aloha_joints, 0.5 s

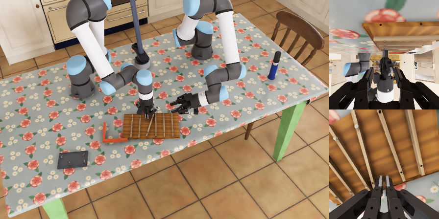R joints 18 13 126 139 90 -115, 453 -154 801, 1 0 -100, -73 -68 -1, 6. L joints 10 32 105 104 26 54, 512 -17 853, -39 -84 -37, 90 -43 1, 48. Camera 1603 -565 2151, -62 28 -73, 42 91 -1
[0.179, 0.564, 1.826, 1.824, 0.462, 0.950, 0.56, 0.313, 0.230, 2.195, 2.429, 1.578, -2.006, 0.07]

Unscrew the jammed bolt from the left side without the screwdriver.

[0.179, 0.565, 1.825, 1.821, 0.461, 0.948, 0.56, 0.316, 0.239, 2.200, 2.435, 1.576, -2.082, 0.02]
